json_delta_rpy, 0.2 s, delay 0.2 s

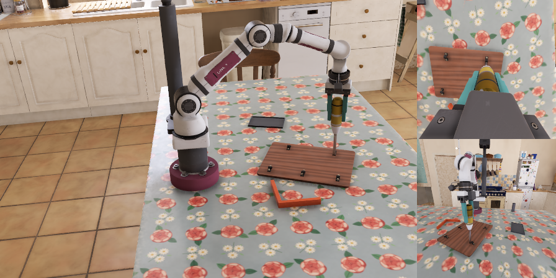R 508 65 161, 4 7 -100, 92 -40 1, 36. Camera 45 -1306 819, 1 89 -46, 100 -4 -7

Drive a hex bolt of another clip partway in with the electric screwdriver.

{"arm": {"position": {"x": 0.8, "y": -0.1, "z": -0.8}, "grip": 0.33}}
